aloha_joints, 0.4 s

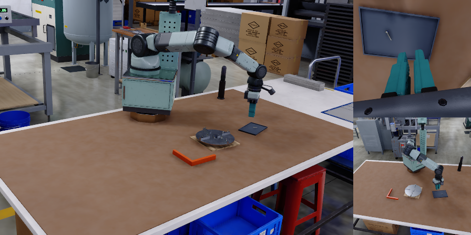R joints -51 75 58 84 -70 60 -132, 67 531 90, 1 2 -100, 97 -22 0, 12. Camera 1976 261 739, -94 -5 -35, -8 99 7
[-0.884, 1.301, 1.008, 1.467, -1.221, 1.048, -2.298, 0.13]

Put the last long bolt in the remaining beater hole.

[-1.103, 1.497, 1.020, 1.008, -1.086, 1.319, -2.658, 0.13]
